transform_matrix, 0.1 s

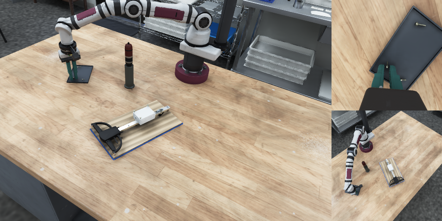R 375 -431 778, -3 -5 -100, -88 47 0, 10. Camera 1030 378 1448, -68 -33 -66, -50 86 8
matrix: -0.473 -0.881 -0.026 0.375 -0.879 0.474 -0.048 -0.431 0.055 0.000 -0.998 0.778; gripper: 0.010

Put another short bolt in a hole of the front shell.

matrix: -0.467 -0.884 -0.026 0.375 -0.883 0.468 -0.049 -0.431 0.055 0.000 -0.998 0.775
